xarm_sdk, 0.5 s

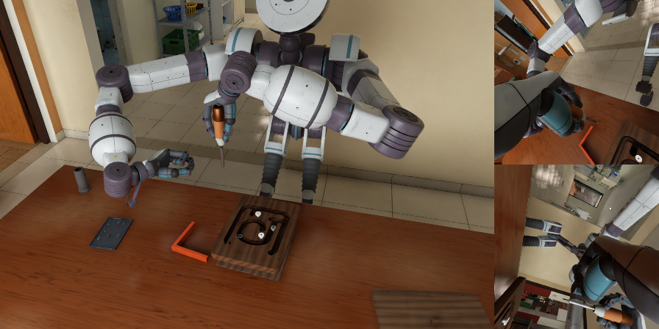R 542 -233 231, -31 94 -14, -95 -30 12, 0, tips 24 51 133, 28 67 135, 9 55 82. L 541 -134 367, 8 -1 -100, 57 82 4, 24, tips 20 -33 153, 34 -77 154, 8 -78 154. Base. Camera 1540 242 971, -79 -23 -56, -27 96 -2
right.set_servo_cartesian([541.8, -232.8, 231.2, 139.7, 79.1, -112.4])
right.set_gripper_position(0)
right.move_thumb(24.4, 50.9, 132.6)
right.move_index(27.6, 66.5, 134.9)
right.move_middle(8.8, 54.5, 82.4)
left.set_servo_cartesian([541.5, -134.4, 367.5, 177.8, 4.4, 145.2])
left.set_gripper_position(175)
left.move_thumb(20.4, -32.5, 153.0)
left.move_index(33.8, -76.9, 154.1)
left.move_middle(8.4, -78.0, 153.9)
base.move(0.0, 0.0, 0.0)

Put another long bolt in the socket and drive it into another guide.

right.set_servo_cartesian([600.2, -321.0, 172.2, 159.0, 47.2, -106.9])
right.move_thumb(24.9, 52.9, 131.4)
right.move_index(27.7, 65.8, 134.7)
right.move_middle(8.8, 55.0, 81.9)
left.set_servo_cartesian([566.3, -38.5, 297.4, 177.6, 4.9, 145.2])
left.set_gripper_position(69)
left.move_thumb(22.4, -60.5, 145.0)
left.move_index(31.9, -64.5, 149.5)
left.move_middle(8.3, -64.8, 148.1)
base.move(0.1, 0.0, 0.0)
